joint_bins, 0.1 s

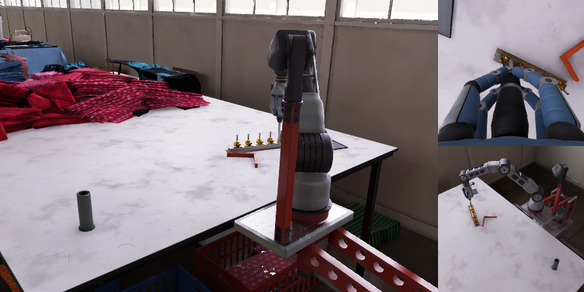R joints 42 41 69 0 70 -139, 812 -451 168, -1 -1 -100, -12 99 -1, 5, tips 19 -11 146, 18 10 145, -18 10 145, -18 -12 146. Torso joints 297. Base. Camera -368 975 635, 71 -63 -33, -66 -75 2

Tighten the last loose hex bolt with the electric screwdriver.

128 127 126 128 131 128 0 128 128 128 128 128 128 128 128 128 128 128 128 128 128 128 128
